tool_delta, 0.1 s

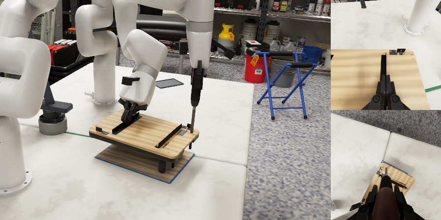R 113 334 992, 4 100 0, 2 0 -100, 33. L -99 483 1031, -33 70 -63, -89 -1 45, 1. Camera 610, 2 40 91, 100 -5 0

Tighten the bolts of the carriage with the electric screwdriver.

R499500500500500502467 L498499501501499499499
